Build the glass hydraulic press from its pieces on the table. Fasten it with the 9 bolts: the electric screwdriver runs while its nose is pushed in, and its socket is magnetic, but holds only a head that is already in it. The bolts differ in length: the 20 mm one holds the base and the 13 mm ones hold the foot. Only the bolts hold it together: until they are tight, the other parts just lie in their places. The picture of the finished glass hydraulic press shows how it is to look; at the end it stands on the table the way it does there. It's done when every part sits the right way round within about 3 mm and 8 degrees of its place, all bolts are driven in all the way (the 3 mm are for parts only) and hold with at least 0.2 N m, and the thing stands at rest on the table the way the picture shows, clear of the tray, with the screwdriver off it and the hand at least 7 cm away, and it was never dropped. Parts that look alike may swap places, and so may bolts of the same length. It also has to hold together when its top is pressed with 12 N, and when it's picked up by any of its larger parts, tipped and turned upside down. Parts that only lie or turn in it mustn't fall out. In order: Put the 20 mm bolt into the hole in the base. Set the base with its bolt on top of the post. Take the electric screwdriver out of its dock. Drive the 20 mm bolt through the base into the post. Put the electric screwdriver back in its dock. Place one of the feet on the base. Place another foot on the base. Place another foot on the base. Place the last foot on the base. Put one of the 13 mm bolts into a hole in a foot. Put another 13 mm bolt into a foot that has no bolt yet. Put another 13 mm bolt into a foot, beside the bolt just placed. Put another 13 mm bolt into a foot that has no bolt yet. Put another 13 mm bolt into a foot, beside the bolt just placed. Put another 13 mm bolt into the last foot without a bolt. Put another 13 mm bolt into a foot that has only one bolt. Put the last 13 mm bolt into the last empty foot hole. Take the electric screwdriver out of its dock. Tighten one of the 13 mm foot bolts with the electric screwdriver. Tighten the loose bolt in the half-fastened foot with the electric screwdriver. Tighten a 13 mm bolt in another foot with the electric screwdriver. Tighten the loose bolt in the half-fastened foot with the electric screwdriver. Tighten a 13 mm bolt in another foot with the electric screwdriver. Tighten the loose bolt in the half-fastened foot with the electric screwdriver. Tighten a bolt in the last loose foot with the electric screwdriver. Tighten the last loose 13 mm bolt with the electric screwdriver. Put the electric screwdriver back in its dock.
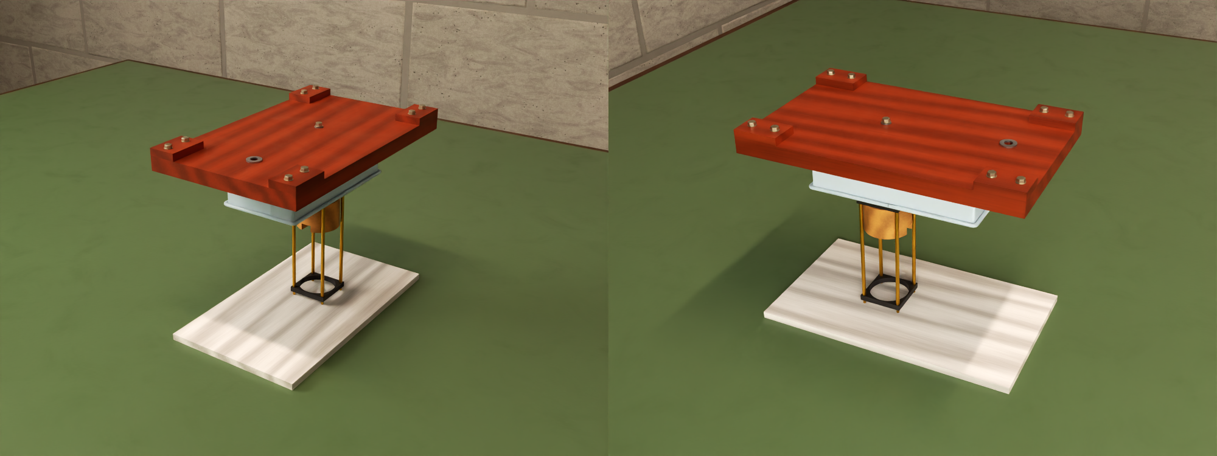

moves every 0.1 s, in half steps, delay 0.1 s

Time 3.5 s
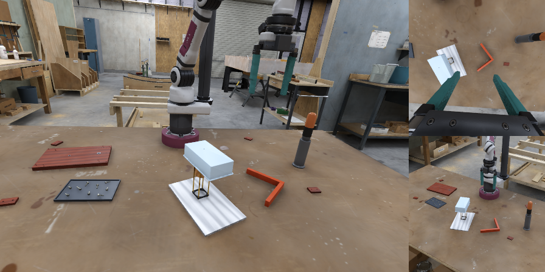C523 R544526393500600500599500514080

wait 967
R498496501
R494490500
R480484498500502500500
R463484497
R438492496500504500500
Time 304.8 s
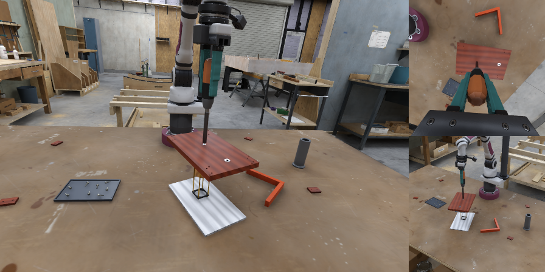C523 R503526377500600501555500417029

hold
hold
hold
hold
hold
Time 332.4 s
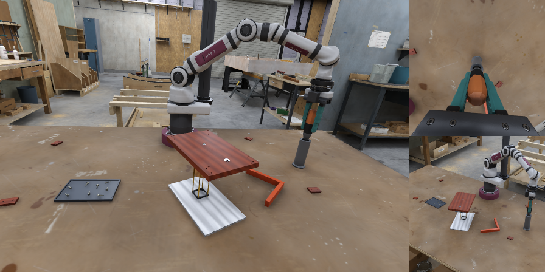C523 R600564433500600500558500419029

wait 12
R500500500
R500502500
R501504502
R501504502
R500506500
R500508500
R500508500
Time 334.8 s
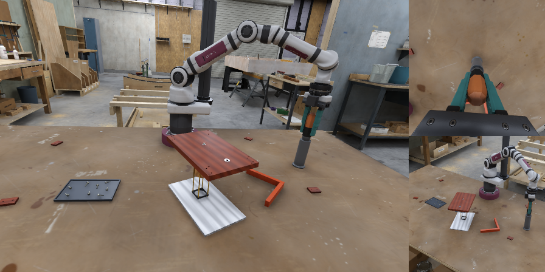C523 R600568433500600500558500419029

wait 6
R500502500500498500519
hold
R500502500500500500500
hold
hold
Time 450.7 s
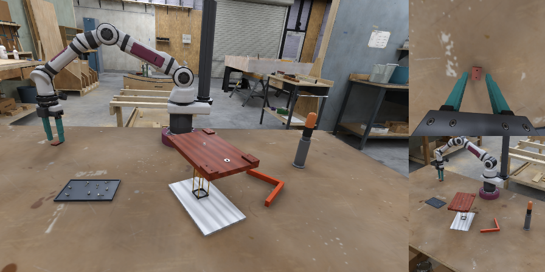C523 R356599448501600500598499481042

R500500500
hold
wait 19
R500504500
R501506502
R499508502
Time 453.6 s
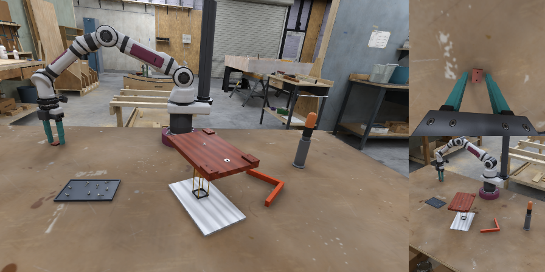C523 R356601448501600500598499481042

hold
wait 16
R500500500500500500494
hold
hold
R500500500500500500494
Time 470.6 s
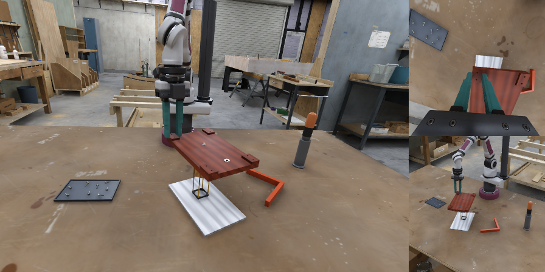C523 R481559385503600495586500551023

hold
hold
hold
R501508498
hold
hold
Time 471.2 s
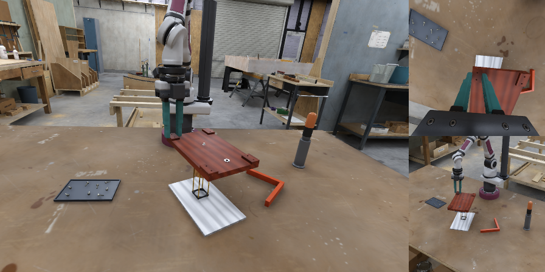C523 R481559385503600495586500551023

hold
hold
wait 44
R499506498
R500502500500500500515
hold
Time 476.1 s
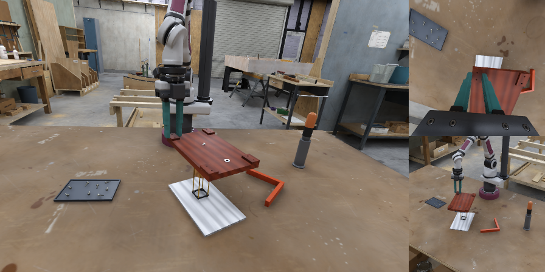C523 R481559385503600495586500551023

hold
hold
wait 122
R500498500
R500494500
R494490502
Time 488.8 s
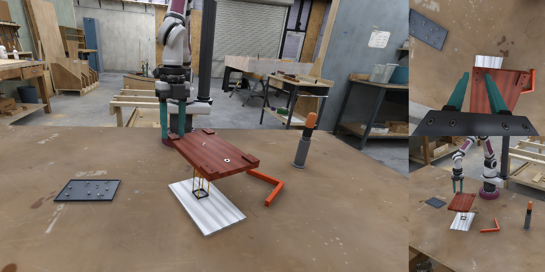C523 R481559385503600495586500551038

R484484509502498501500
R470486519507496504494
R449500530511492507500
R429520534513492509494
R416540534511498507494
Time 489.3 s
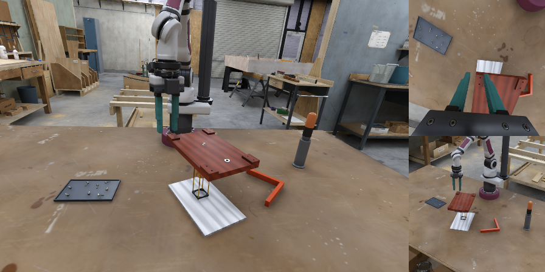C523 R475556388501600499584500554032

R411556525508502506494
R410564515503508503494
R413568502498514501494
R413570489493518498494
R416570478491520499494
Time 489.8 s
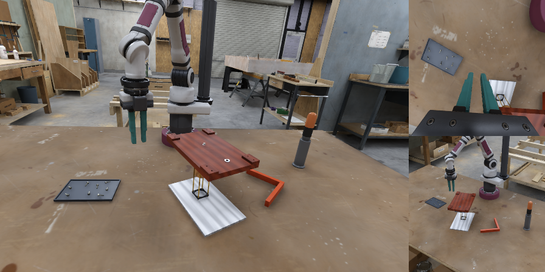C523 R453570393499600504586498550017

R420568472489520499496
R425568466487520500500
R431568465489518499500
R440566466489516499500
R455558476492512500500
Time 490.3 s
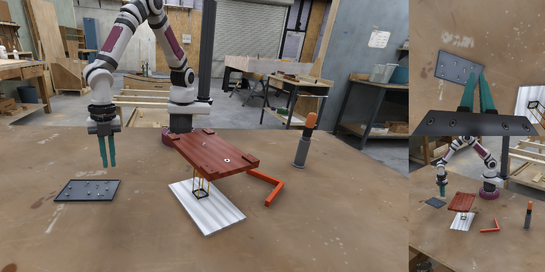C523 R433588386503600496594498535009

R473544485
R487528491
R494514495
R500506500498502501500
hold
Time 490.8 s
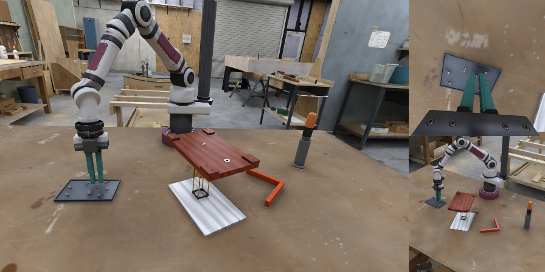C523 R426598382503600493595499530009

R500500500
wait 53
R500502500
R500506500
R500510500
R500510500
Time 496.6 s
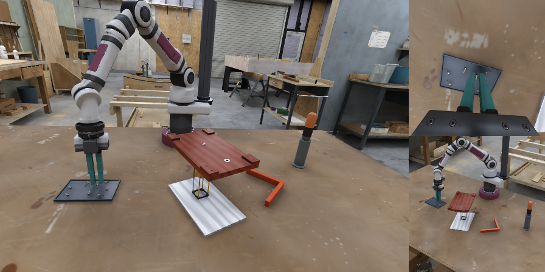C523 R426599382503600492596499529009

R498510499
R498510501
R500510500
R500500500
hold
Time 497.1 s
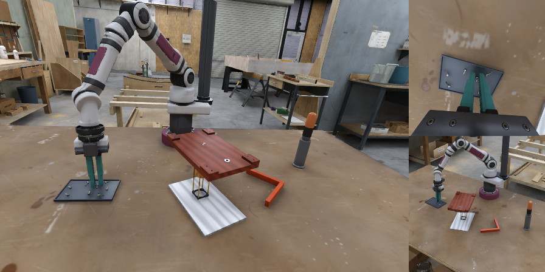C523 R426601382503600492596500529009

hold
hold
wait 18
R500500500500500500491
hold
hold
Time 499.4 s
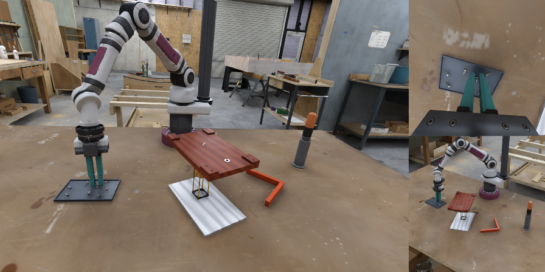C523 R426601382503600492596499529007

hold
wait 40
R500496500
R502490499
R506474500502496501500
R512458498507490502500
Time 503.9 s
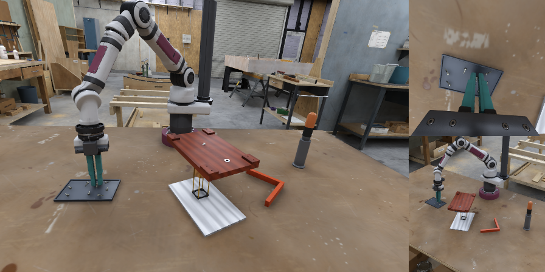C523 R426600382503600492596500530006

R525438494514480504500
R541426492521470508500
R556420491527462513500
R564420491529456514500
R570422491529454518500
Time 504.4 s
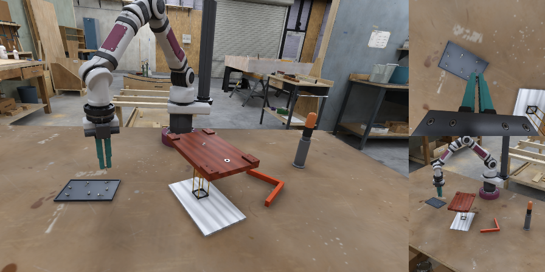C523 R436582381494600508585501552006

R574426490529454520500
R575428494528454525500
R577430498527454527500
R579432499524456530500
R580436501523458533500
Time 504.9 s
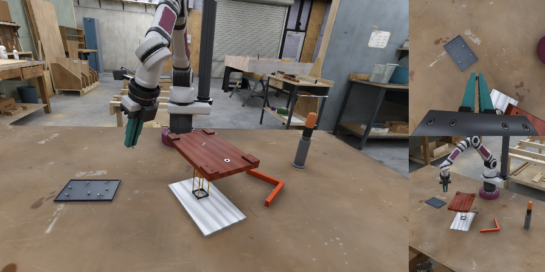C523 R455562379466591523557500582006

R583438504521458535500
R583442506518460538500
R586448507515460542500
R589456511513462542500
R594466513510464545500
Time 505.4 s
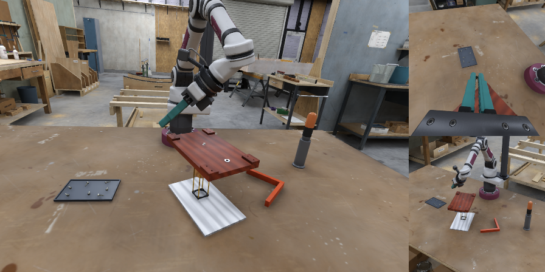C523 R477547380430569516522501597006

R596474513508464546500
R595490515504466547500
R589508517501470546500
R572526516499478538500
R553536511498484528500
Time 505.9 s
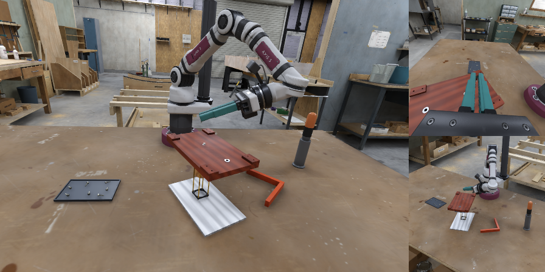C523 R501544384407535493493500600006

R533534507499490517500
R516524504500494506500
R504514501
R500506500500500500500
hold
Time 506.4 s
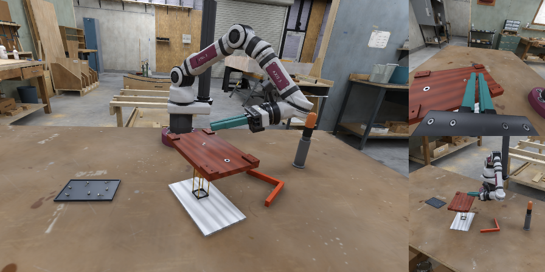C523 R507550385404525487486500599006

hold
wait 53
R501500504
R501500510
R500502519498500499500
R498504528496500499500
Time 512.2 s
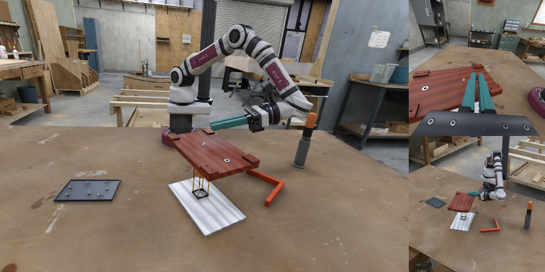C523 R507550387404525487486500599006

R500504534496500499500
R500504534
R501508531498502499500
R501508523
R500508515
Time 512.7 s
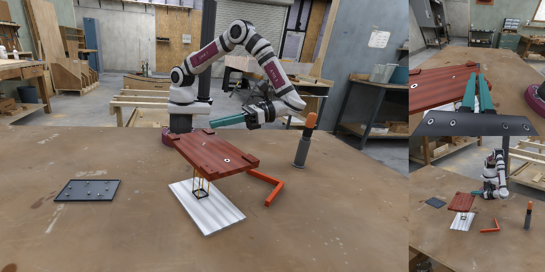C523 R507551395404525485486504599006

R500506508
R502502506
hold
hold
hold
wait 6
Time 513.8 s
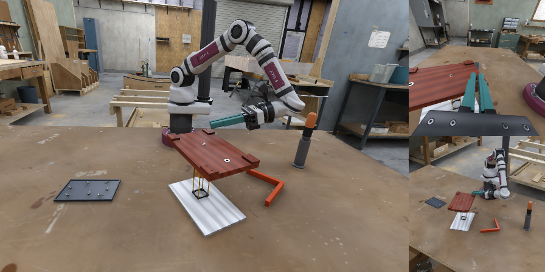C523 R507552396404525486486504599006

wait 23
R498502501
R499502502
R499502502
R499502502
hold
hold
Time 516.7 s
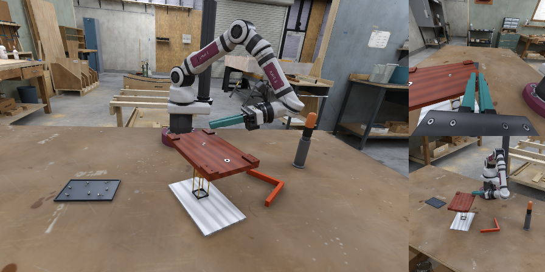C523 R506553397404525486486504599006

hold
hold
hold
hold
hold
hold
hold
hold
hold
hold
hold
hold
hold
hold
hold
hold
hold
hold
hold
hold
hold
hold
hold
hold
hold
hold
hold
hold
hold
hold
R502502499
hold
R500502500
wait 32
R500502500
hold
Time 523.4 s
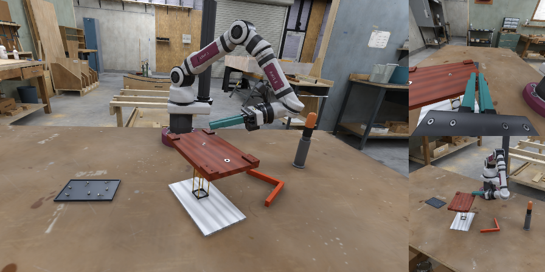C523 R507553397404525486486504599006

hold
hold
R500502500
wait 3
R500502500
hold
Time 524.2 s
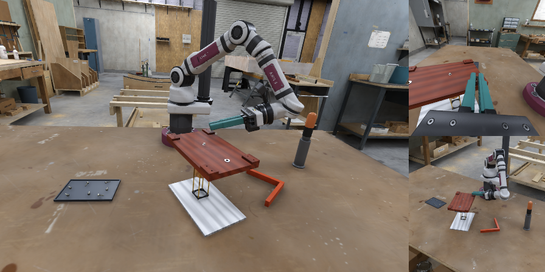C523 R507554397404525486486504599006

hold
hold
R500502500
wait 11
R500502500
hold
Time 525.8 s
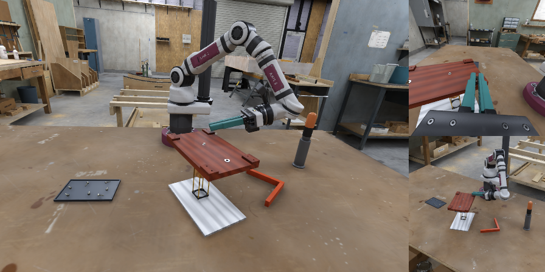C523 R507554397404525486486504599006

hold
hold
R500502500
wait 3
R500502500
hold
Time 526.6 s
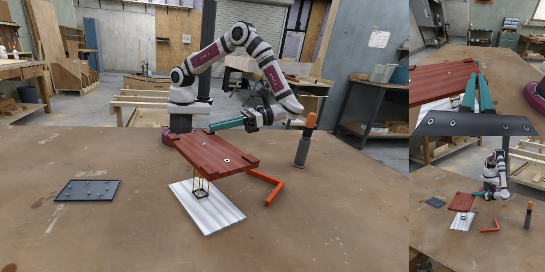C523 R507555397404525486486504599006

hold
hold
R500502500
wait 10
R500500500500500500514
R500500500500500500504
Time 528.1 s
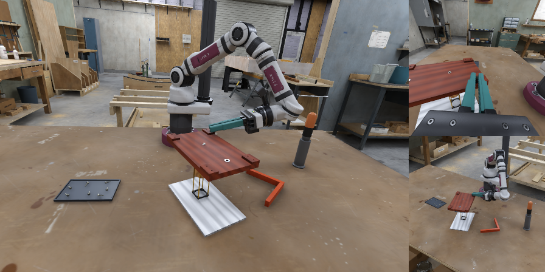C523 R507555397404525486486504599006

hold
hold
hold
hold
hold
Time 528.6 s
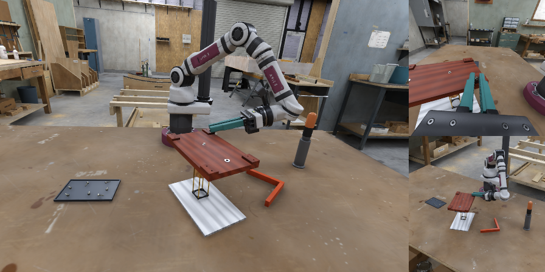C523 R507555397404525486486504599010

hold
hold
hold
hold
hold
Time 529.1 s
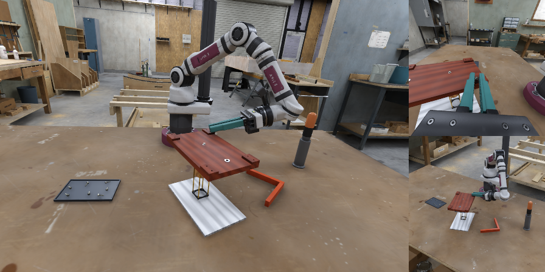C523 R507555397404525486486504599010

hold
hold
hold
hold
hold
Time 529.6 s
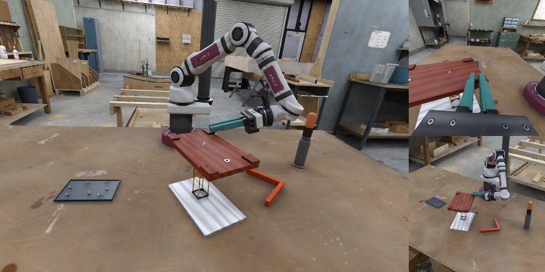C523 R507555397404525486486504599010

hold
hold
hold
hold
hold
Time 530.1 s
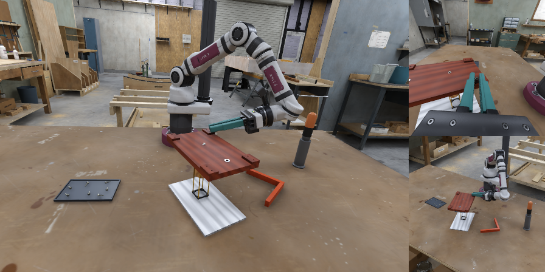C523 R507555397404525486486504599010

hold
hold
hold
hold
hold
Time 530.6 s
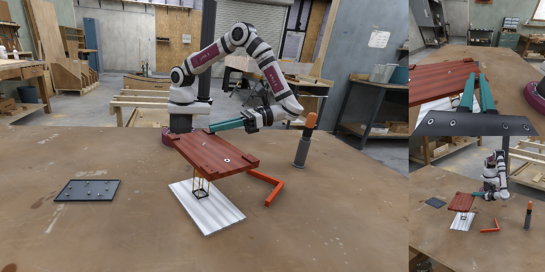C523 R507555397404525486486504599010

hold
hold
hold
hold
hold
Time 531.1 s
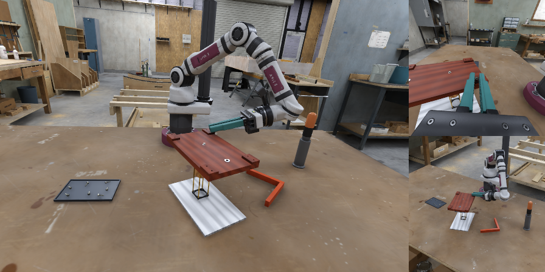C523 R507555397404525486486504599010

hold
hold
hold
hold
R500496500
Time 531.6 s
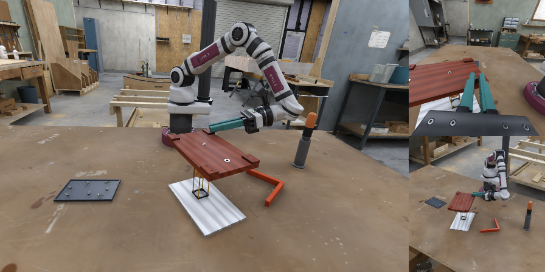C523 R507555397404525486486504599010

R496492501
R487486506501506496500
R476482511501512489500
R459486517499522482500
R441498524499532475500
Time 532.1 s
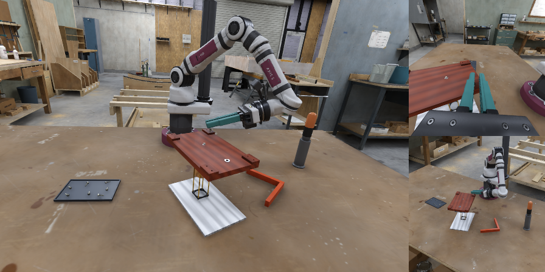C523 R503552399405530491492504600010

R432510529497540470500
R428520532494546466500
R431526527491546465500
R436530522490546466500
R440534514485546465500
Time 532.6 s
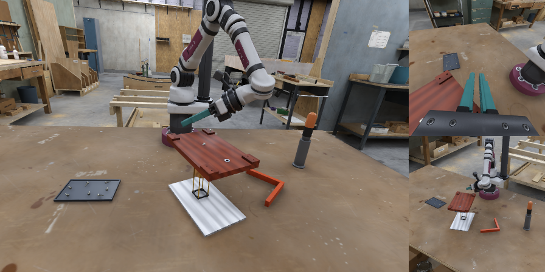C523 R485557406420556522530506595010

R442536507481546466500
R444536500480546468500
R443534492479546471500
R441536485477544472500
R437538477473544473500
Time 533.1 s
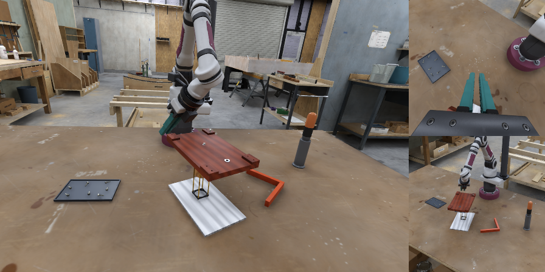C523 R470566406454580538568505573010

R433540472470544476500
R427540468468544478500
R422542463467542481500
R419544460468542485500
R414544459467540489500
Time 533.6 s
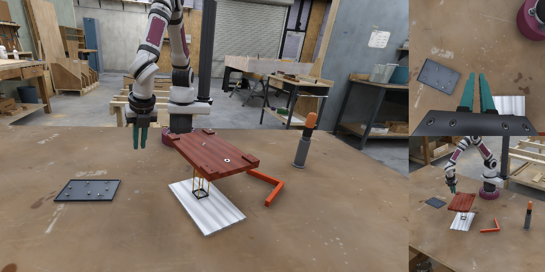C523 R451577399486596526592502539010

R411542460468536491500
R410540458469534493500
R412542458471532494500
R416544463474528497500
R422546469477524501500
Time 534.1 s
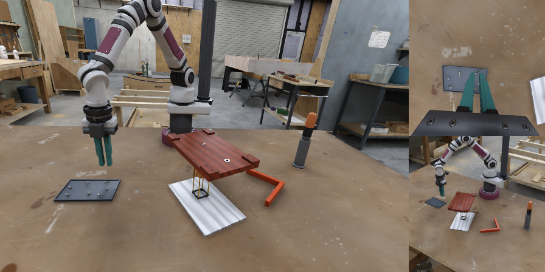C523 R429588388501600503600499507010

R442544480482518501500
R463540488488512502500
R481528493
R493516498
hold
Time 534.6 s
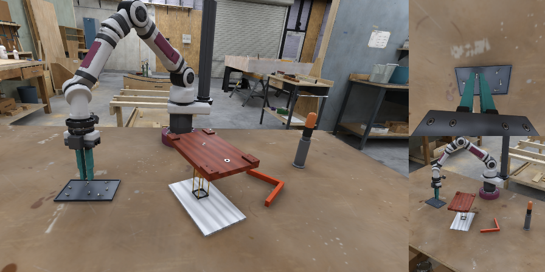C523 R418598384501600492600499495010

R500502500
hold
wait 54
R500504500
R500506500
R500508500
